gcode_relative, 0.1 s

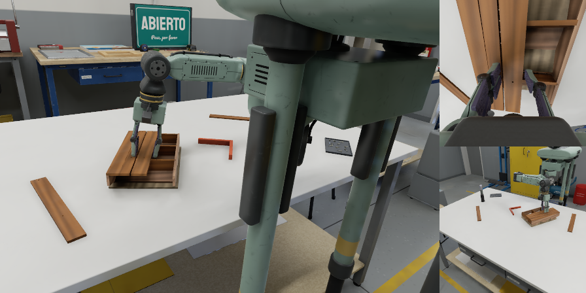R 614 133 82, 8 13 -99, -48 -86 -15, 46. Base. Camera -175 423 460, 75 -53 -40, -55 -83 5

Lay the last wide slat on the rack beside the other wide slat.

G91 G1 X-0.4 Y2.5 Z5.7 A0.0 B0.1 C0.3 S46.3
